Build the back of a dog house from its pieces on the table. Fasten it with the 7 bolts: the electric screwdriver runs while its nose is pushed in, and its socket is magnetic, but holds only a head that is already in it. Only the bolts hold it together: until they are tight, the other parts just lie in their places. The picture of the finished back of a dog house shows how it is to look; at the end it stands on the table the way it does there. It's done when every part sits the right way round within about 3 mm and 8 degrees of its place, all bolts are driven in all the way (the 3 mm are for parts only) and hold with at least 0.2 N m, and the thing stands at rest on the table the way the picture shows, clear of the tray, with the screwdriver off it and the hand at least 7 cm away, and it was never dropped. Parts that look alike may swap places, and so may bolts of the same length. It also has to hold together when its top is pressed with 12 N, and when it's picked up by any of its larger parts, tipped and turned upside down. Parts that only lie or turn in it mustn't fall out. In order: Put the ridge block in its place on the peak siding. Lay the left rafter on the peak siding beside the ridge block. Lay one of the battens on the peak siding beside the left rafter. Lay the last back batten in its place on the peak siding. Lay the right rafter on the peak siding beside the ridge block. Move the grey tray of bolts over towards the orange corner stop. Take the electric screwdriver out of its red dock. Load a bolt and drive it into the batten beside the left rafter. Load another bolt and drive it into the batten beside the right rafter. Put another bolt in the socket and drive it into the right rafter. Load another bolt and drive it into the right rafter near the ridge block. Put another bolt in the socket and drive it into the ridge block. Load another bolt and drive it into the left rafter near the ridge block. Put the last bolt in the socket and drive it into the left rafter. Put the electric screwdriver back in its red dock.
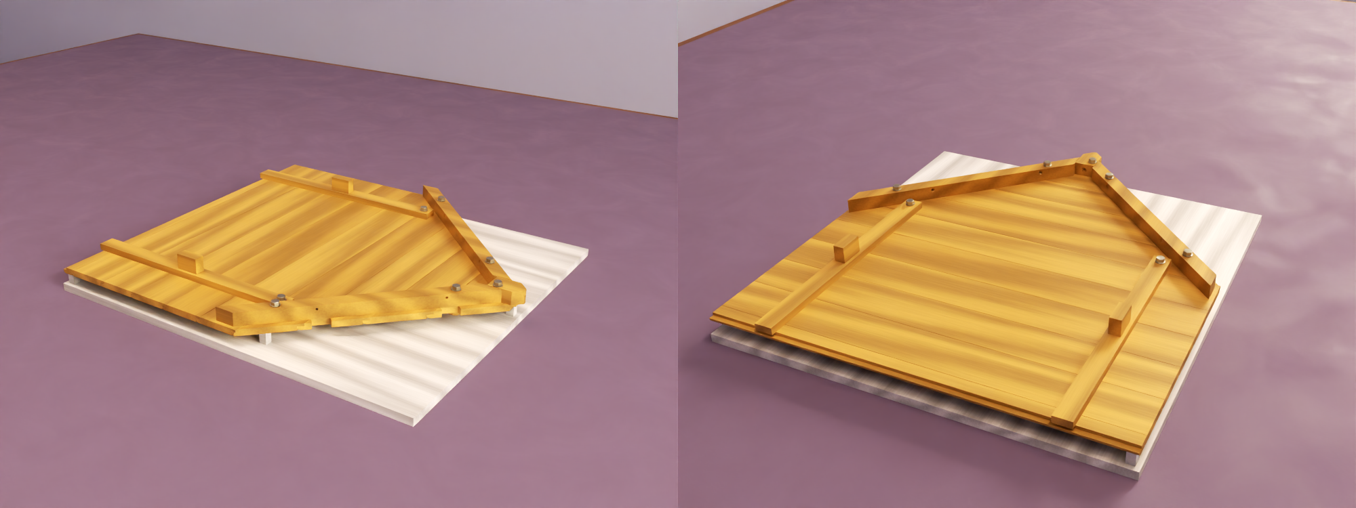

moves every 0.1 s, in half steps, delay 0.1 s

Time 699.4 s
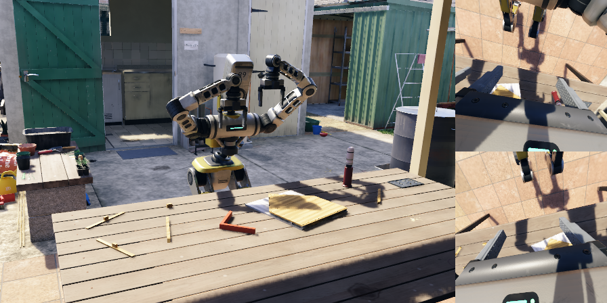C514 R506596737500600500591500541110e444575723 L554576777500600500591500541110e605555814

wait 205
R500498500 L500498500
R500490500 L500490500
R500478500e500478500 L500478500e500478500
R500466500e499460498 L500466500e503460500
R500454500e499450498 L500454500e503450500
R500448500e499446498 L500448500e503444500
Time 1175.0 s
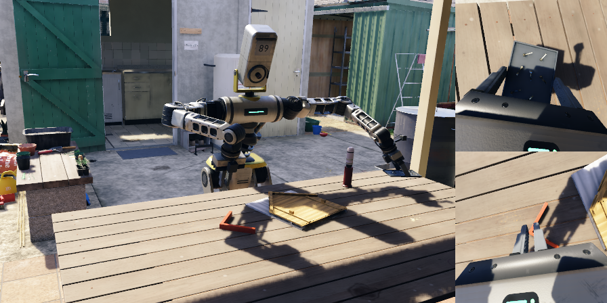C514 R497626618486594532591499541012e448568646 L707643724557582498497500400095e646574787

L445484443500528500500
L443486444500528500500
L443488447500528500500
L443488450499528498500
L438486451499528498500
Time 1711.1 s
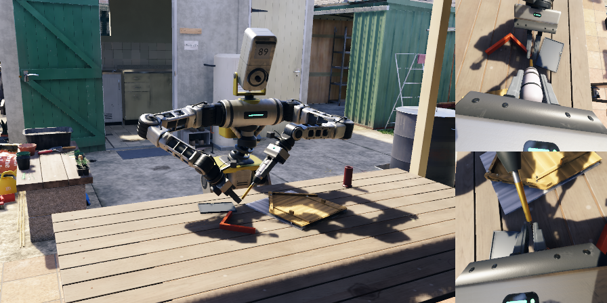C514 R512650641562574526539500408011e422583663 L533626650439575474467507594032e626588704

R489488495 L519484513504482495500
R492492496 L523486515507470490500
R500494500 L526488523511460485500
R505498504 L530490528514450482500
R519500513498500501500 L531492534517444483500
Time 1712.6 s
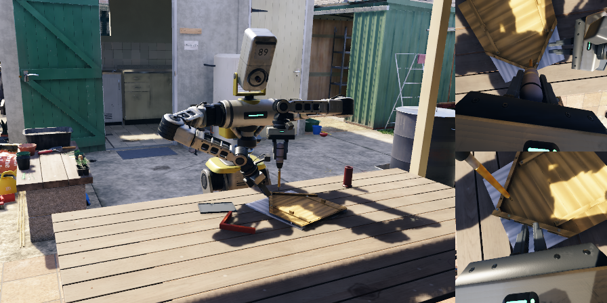C514 R545650662555580524540500408011e445579647 L556617680501599488401500487032e625565704

R553516533498502504500 L513506525516462506500
R535522525498502504500 L507514517512474504500
R520526515 L501520509506486501500
R507524507 L498516504503494500500
R500520503 L498508501
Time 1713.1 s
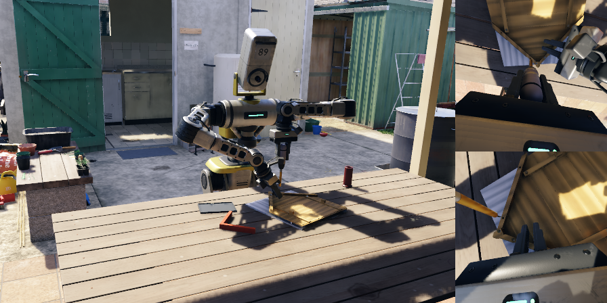C514 R556656669553582523539500408011e463581642 L559621685500600500408500460032e627567706

R500514503 L499502498
R501508502
R500504500 L500500500
hold
hold
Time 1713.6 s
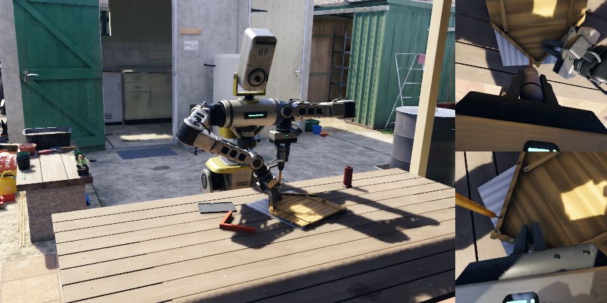C514 R556658669553582523539500408011e463583642 L558622685500600500408500460032e627568706

hold
hold
hold
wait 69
L502500499
L505504497
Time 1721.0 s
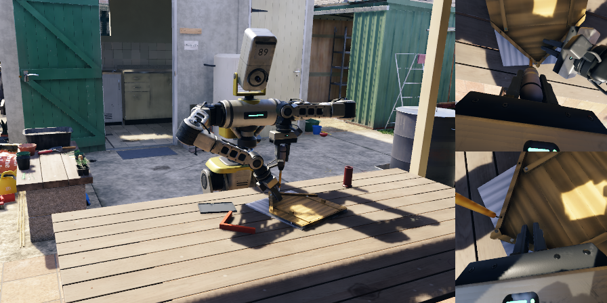C514 R556658669553582523539500408011e463583642 L558622685500600500408500460032e628568706

L506506498
L503506500
hold
L500502500
hold
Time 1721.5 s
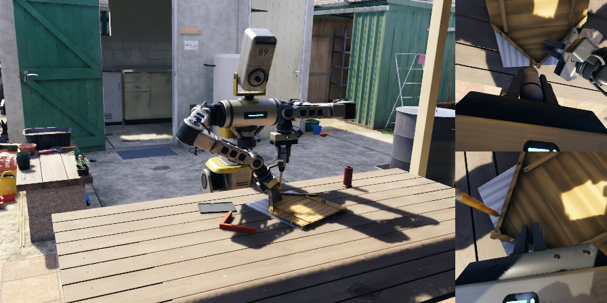C514 R556658669553582523539500408011e463583642 L559623685500600500408500460032e628569707

L500502500
L500504500
L500504500
L500502500
hold
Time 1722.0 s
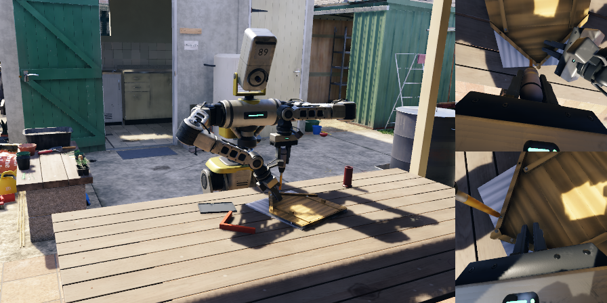C514 R556658669553582523539500408011e463583642 L559624685500600500408500460032e628569706

hold
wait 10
L500502500
L498506501
L498508501
L500508503
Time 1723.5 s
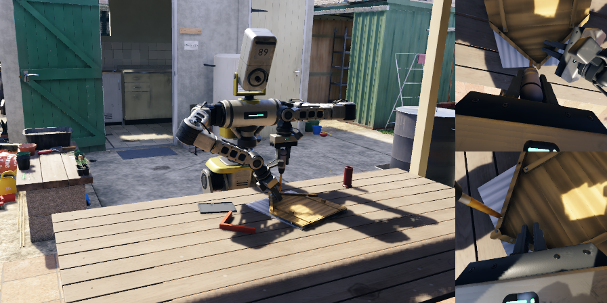C514 R556658669553582523539500408011e463583642 L559625685500600500408500460032e628570706

L501510502
L501512502
L500510500
L500510500
hold
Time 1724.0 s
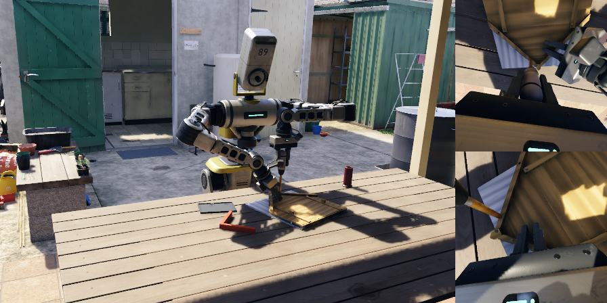C514 R556658669553582522539500408011e463583642 L559627685500600500408500460032e628571706

hold
hold
hold
hold
hold
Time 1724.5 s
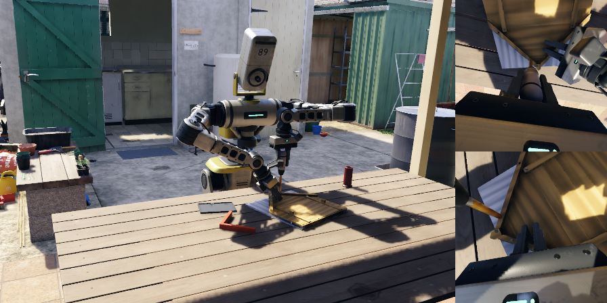C514 R556658669553582522539500408011e463583642 L559627685500600500408500460032e628571706

L502506499
hold
hold
L500506500
hold
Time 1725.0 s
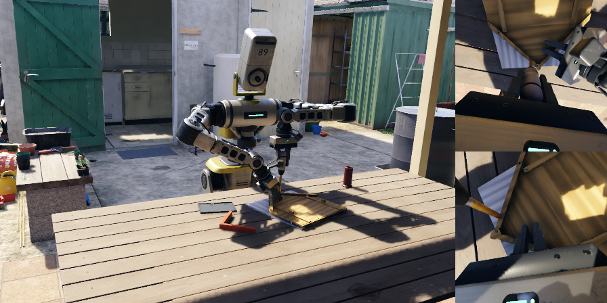C514 R556658669553582522539500408011e463583642 L559627685500600500408500460032e628571706

hold
L502508499
hold
hold
hold
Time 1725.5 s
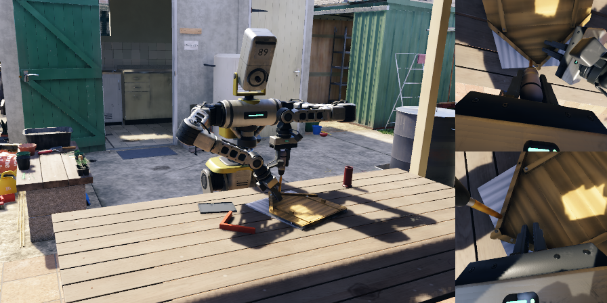C514 R556658669553582522539500408011e463583642 L559627685500600500408500460032e628571706

hold
hold
L502508499
hold
hold
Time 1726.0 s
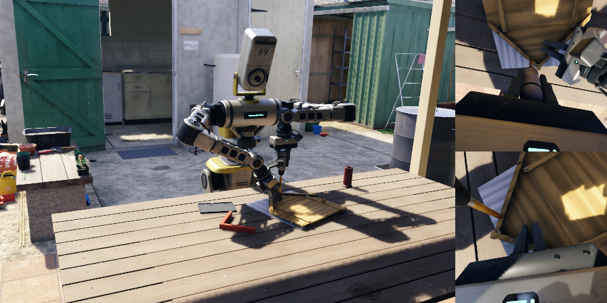C514 R556658669553582522539500408011e463583642 L559627685500600501408500460032e628571706

hold
L502508499
L500508500
hold
L500508500
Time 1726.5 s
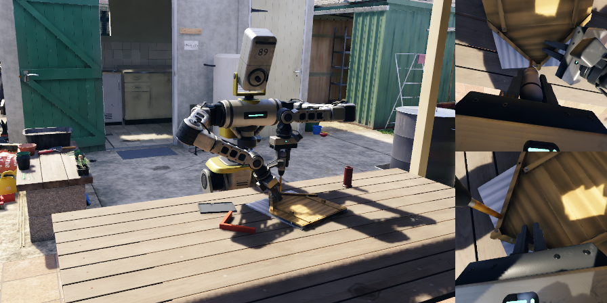C514 R556658669553582522539500408011e463583642 L559627685500600500408500460032e628571706

hold
hold
L500508500
L501508502
hold
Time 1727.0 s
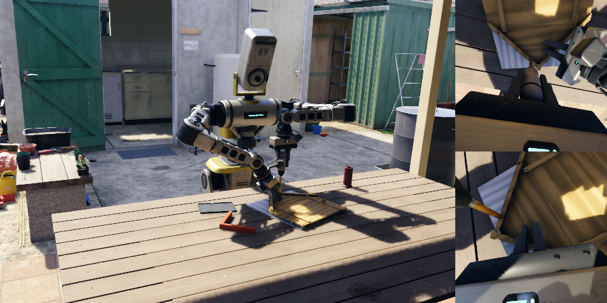C514 R556658669553582522539500408011e463583642 L559627685500600500408500460032e628571706

hold
hold
hold
hold
L503508500
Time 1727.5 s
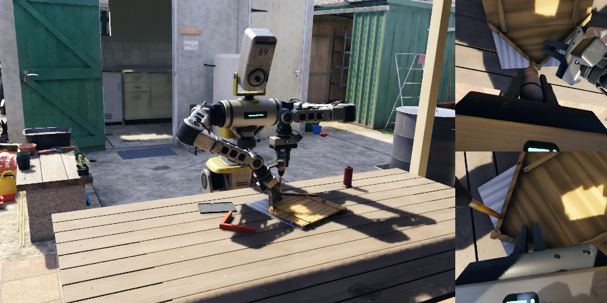C514 R556658669553582522539500408011e463583642 L559628685500600500408500460032e628571706

hold
L502508499
hold
hold
hold
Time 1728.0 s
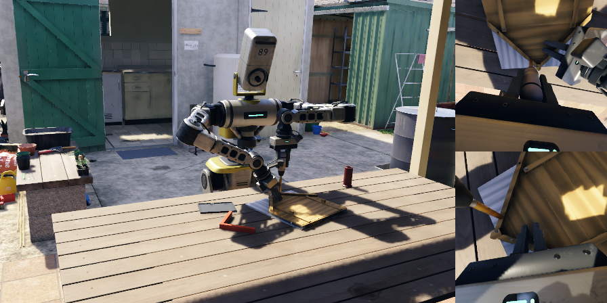C514 R556658669553582522539500408011e463583642 L559628685499600500408500460032e628571706

hold
hold
L500508500
hold
hold
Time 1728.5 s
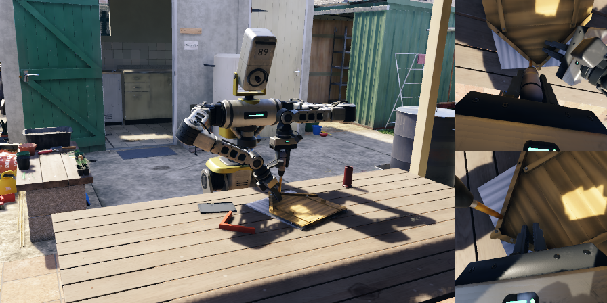C514 R556658669553582522539500408011e463583642 L559628685500600500408500460032e628571706

L502508499
hold
hold
hold
L500508500
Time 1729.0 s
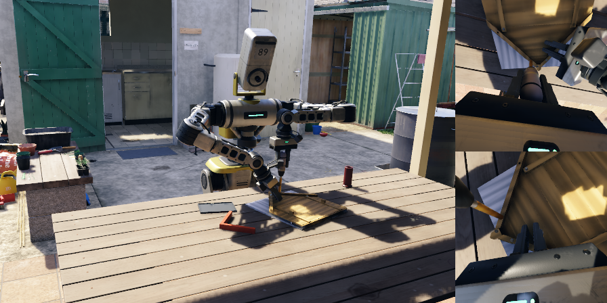C514 R556658670553582522539500408011e463583642 L559628685499600501408500460032e628572706

hold
hold
hold
L503508500
hold
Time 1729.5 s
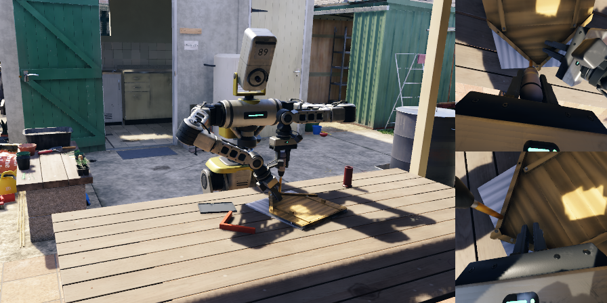C514 R556658670553582522539500408011e463583642 L559628685500600500409500459032e628572706

hold
L502508499
hold
hold
hold
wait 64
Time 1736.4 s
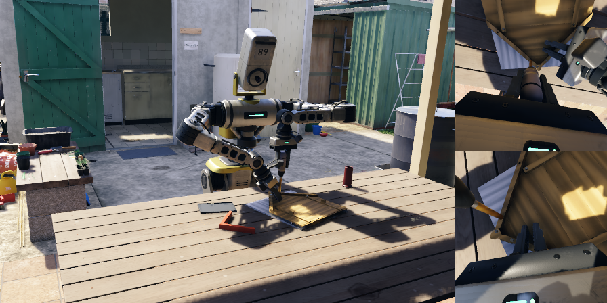C514 R556658669553582522539500408011e463583642 L559628685499600501408500460032e628572706

hold
hold
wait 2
L501506502
L501502502
L500494500
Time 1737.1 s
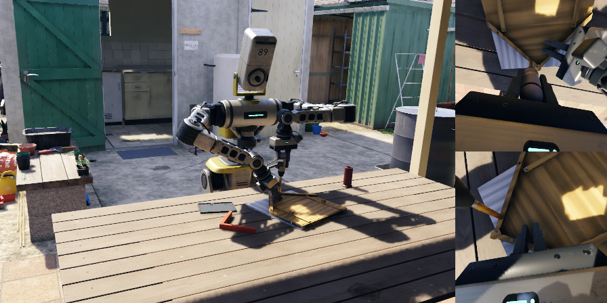C514 R556658669553582522539500408011e463583642 L559628685499600500408500460032e628572706

L500486500
R500502500 L501472502
R500498500e504492499 L501456502
R499488498500502500500 L502454499
R496476498498508501500 L502458499
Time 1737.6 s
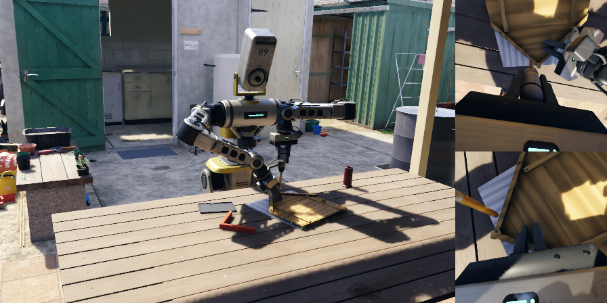C514 R556658670553582523539500408011e464582642 L559622685499600500408500460032e628568707

R489468495498520504500 L500466500
R483466493499534508504 L498476501
R471472491498550511500 L498486501
R463476489498560511500
R457478488499566513500e483504504
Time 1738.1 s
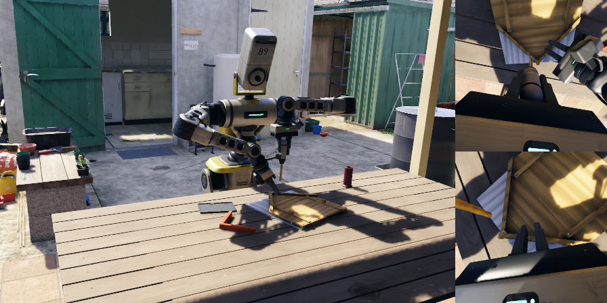C514 R552650668552585508515500401015e459578642 L559614685500600500408500460032e628564707

R452480488500570514500
R447482488502570513500
R444486490504568512500e502494499
R443490492506568513500
R441492493508570511500
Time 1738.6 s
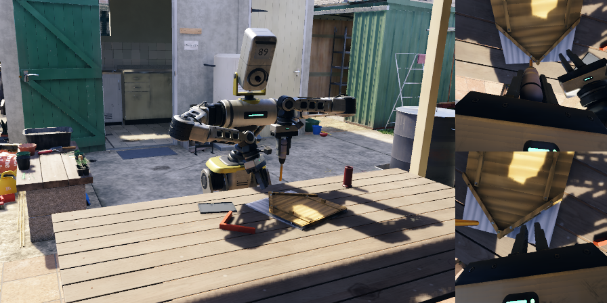C514 R537644665534591477447499416015e456578643 L559614685500600500408500460032e628564707

R437496493509570513500
R434498493511568512500e488496504
R432500494511568509500
R432506497513568508500
R436510499513568505500
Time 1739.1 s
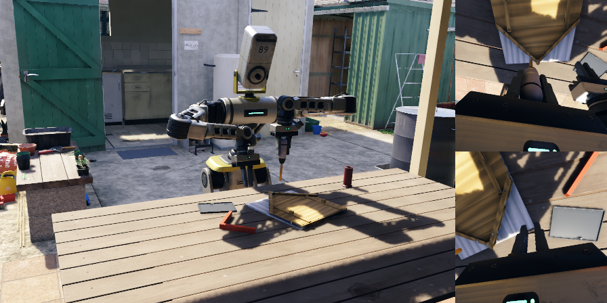C514 R521643663510595471408498460015e452578644 L559614685499600500408500460032e628563707

R441510500512568504504e462504515
R444512500514568502500 Le500502503
R446514499514568500497e449506524
R446516499513568498500
R448516500512568496500
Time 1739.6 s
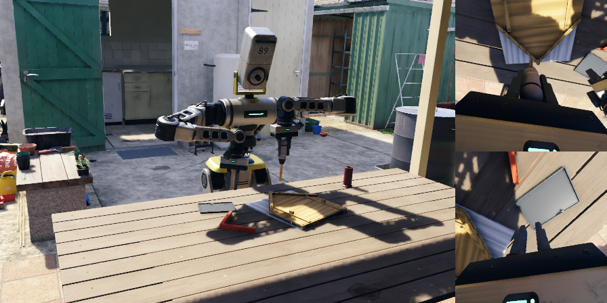C514 R504646662493599485403497524016e440581649 L559615685500600500408500460032e628564707

R452520502514568495500 L500500500
R455520502513566494500
R462524502509564491500
R467526502509560491500
R473526504507548493500
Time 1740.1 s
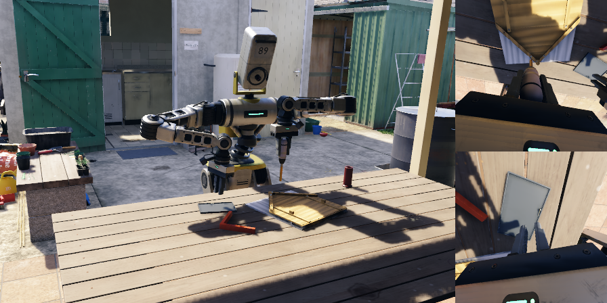C514 R491652663494600501437495578016e424583661 L559614685500600500408500460032e628563707

R481524508504534495500
R489518508502518499500
R495512506502506499500
R500508503
hold
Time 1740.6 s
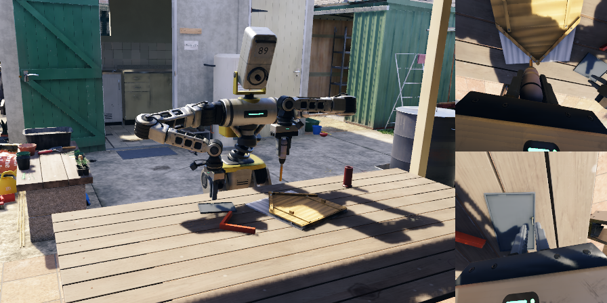C514 R487657664499600506461494592016e418583668 L559614685500600500408500460032e628563707

hold
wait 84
R498500501
R497506502
R496512505
R493516505
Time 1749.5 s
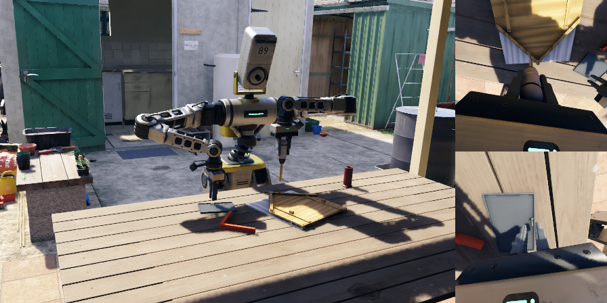C514 R486658665499600506461494592016e418584668 L559614685500600500408500460032e628563707

R493518505
R497516502
R499512498
R499508498
R499506498
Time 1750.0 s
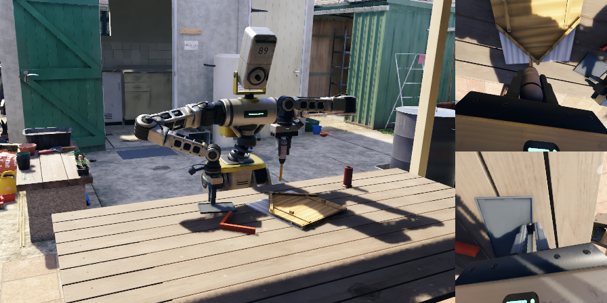C514 R485662665499600506461494592016e417585668 L559614685500600500408500460032e628563707

R502502496
R503500490
R502500486
R503500480
R505500477
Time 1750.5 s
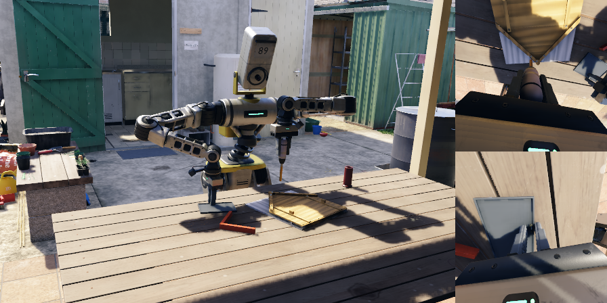C514 R485663665499600508461493592017e418585668 L559614685500600500408500460032e628563707

R508500473
R506500471
R505500472
R504498475494500499500
R503498480
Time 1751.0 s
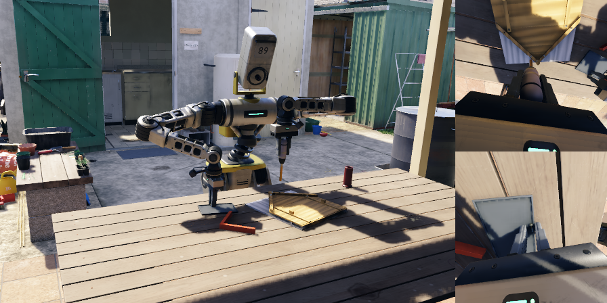C514 R486663661499600508462492592017e419585666 L559614685500600500408500460032e628563707

R504498482
R504496485
R504492488
R503490490497496500500
R501488502497488500500
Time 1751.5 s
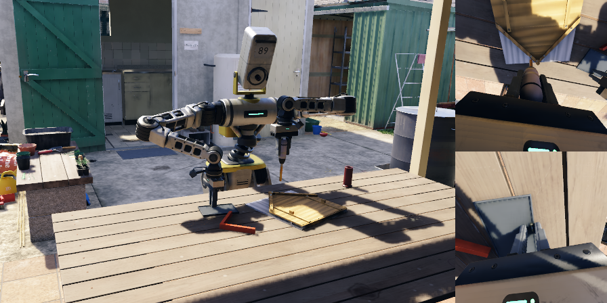C514 R487662658499600506462494592016e420585666 L559614685500600500408500460032e628563707

R500486507496476498500
R501484509493466497500
R501486509493462497497
R501490509494468499507
R502492506496478498500
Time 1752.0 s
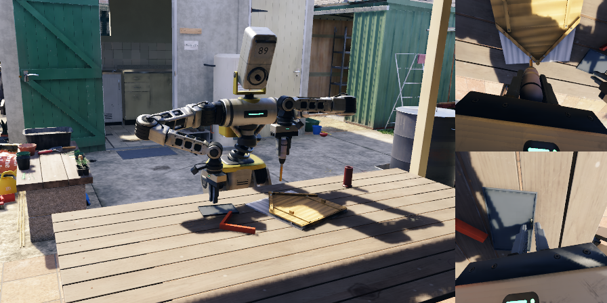C514 R487659660499600502440498580013e418584667 L559614685500600500408500460032e628563707

R502496503499488498500
hold
hold
hold
hold
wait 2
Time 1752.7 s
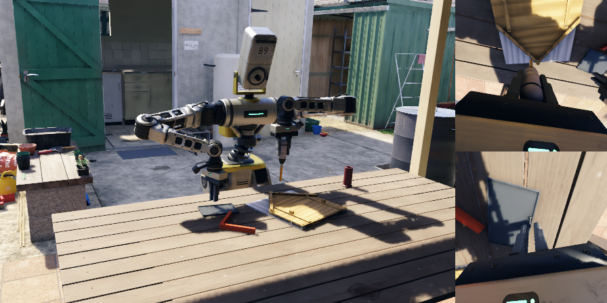C514 R487658660500600500432500573013e418584667 L559614685500600500408500460032e628563707

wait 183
R499502498500508500500
R497504495500520500500
R495506493500532500500
R498508494500544500500
R497508495500546500500
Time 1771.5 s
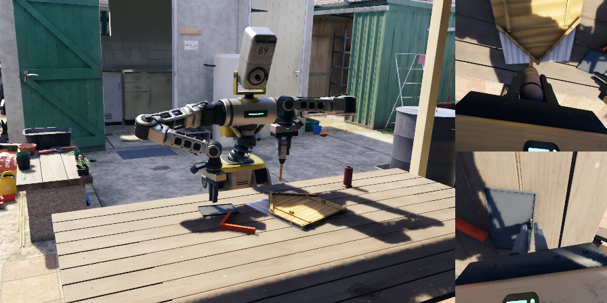C514 R487659659500600500447500585013e418584668 L559614685500600500408500460032e628563707

R495510493500540500500
R495510493498526501500
R496508498498510501500
R498508501500502500500
R500508500
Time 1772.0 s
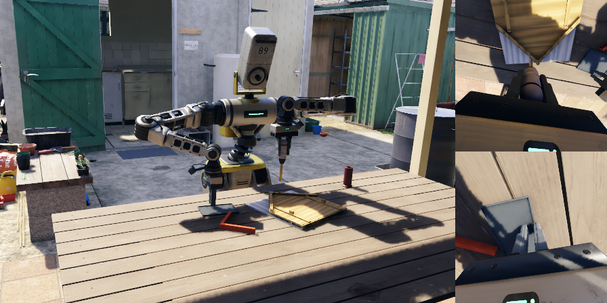C514 R486662658500600500470500596013e418585668 L559614685500600500408500460032e628563707

R500506500
R500504500e502494496
hold
hold
hold
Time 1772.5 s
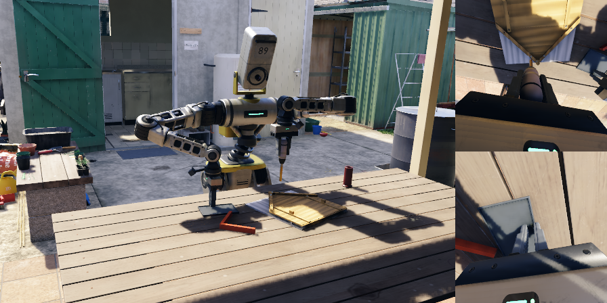C514 R486663658500600500470500595013e418585667 L559614685500600500408500460032e628563707

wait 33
R502500499
R502500496
R501500494
R503500493
R505500489
R505500487
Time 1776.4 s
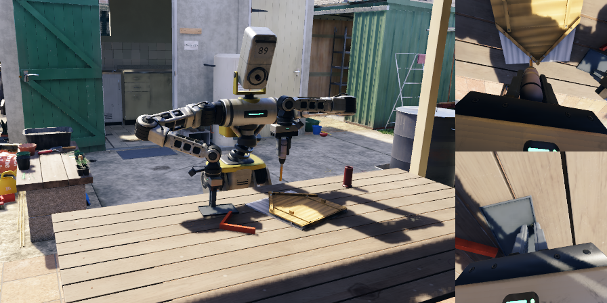C514 R486663657500600500470500595013e418585667 L559614685500600500408500460032e628563707

R505498487
R504498488
R504500488
R504500488
R502500489
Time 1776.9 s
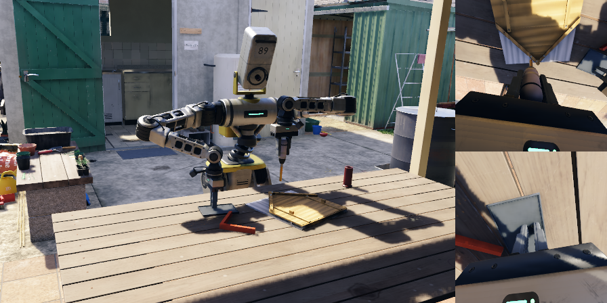C514 R487662654500600500470500595013e420585665 L559614685500600500408500460032e628563707

R501500492
R503500493
R501498494
R499496498
R500492500500498500500
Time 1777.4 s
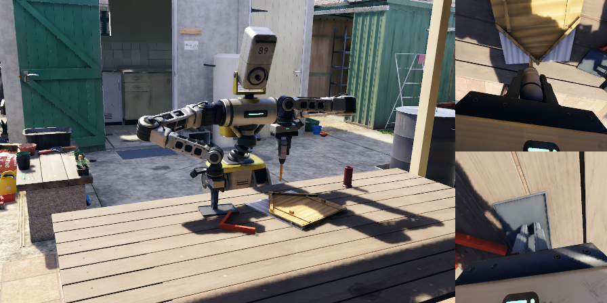C514 R488662651500600500470500595013e421585664 L559614685500600500408500460032e628563707

R502488503500492500500
R500490507500478500500
R500492510500466500500
R500492510500460500500
R500492510500456500500
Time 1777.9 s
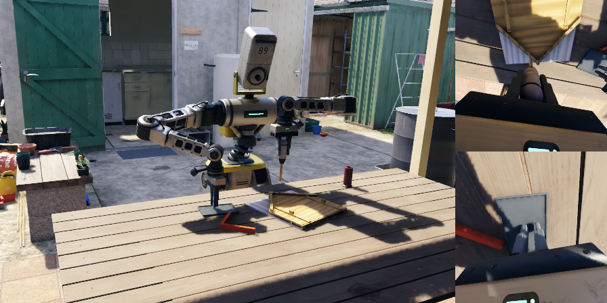C514 R488660652500600500456500590013e420584665 L559614685500600500408500460032e628563707

R500494510500456500500
R499494508500458500500
R499494506500466500500
R499496506500476500500
R501498504500488500500
